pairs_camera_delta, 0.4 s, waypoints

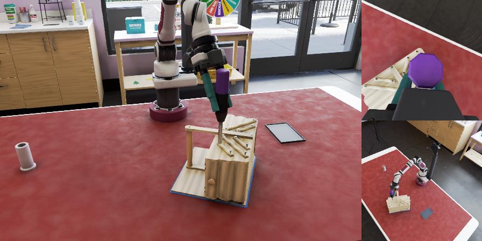R 105 -40 756, 27 96 0, -86 25 -46, 31. Camera 570, -2 -89 -45

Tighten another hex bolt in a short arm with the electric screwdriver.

position x=+0 y=+3 z=+1 rotation rx=+0.2 ry=+0.5 rz=+0.2 grip=-31
